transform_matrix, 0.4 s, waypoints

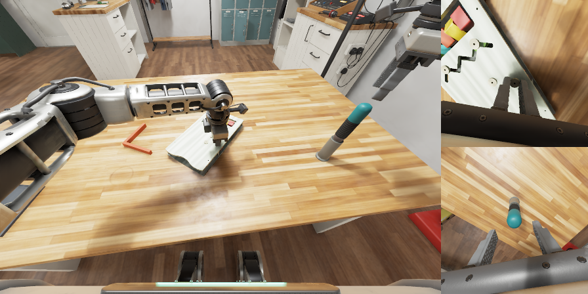R 467 -394 282, 1 0 -100, 82 -57 0, 62. L 497 12 58, 17 3 -99, -97 -17 -17, 16. Base. Head 0 50. Camera 117 0 473, 64 0 -77, 0 -100 0
right matrix: 0.574 0.819 0.005 0.467 0.819 -0.574 0.005 -0.394 0.007 0.001 -1.000 0.282; gripper: 0.062
left matrix: 0.173 -0.971 0.168 0.497 -0.985 -0.171 0.029 0.012 0.001 -0.170 -0.985 0.058; gripper: 0.016
base: 0.000 0.000 0.000
head: 0.000 0.872

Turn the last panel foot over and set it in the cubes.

right matrix: 0.569 0.822 0.007 0.467 0.822 -0.569 0.006 -0.393 0.008 0.002 -1.000 0.282
left matrix: 0.174 -0.971 0.167 0.495 -0.985 -0.172 0.027 0.013 0.002 -0.169 -0.986 0.056; gripper: 0.000
head: 0.001 0.870
